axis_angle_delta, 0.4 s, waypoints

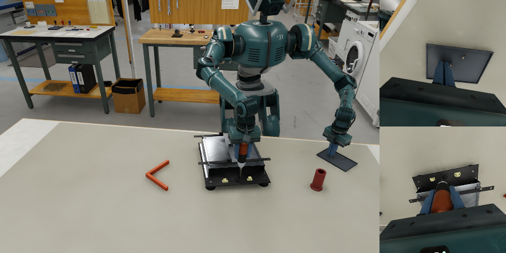R 622 -242 160, 0 0 -100, 0 -100 0, 34. L 486 242 19, -1 -1 -100, 93 35 -1, 2. Base. Camera 1438 -528 822, -84 9 -53, 11 99 -2

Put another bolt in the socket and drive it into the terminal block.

right position: -0.1 0.1 0.0; gripper: 0.0
left position: 1.1 -3.4 2.7; rotation: -0.42 0.11 0.90 24.5; gripper: 0.0
base: 0.0 0.0 0.0
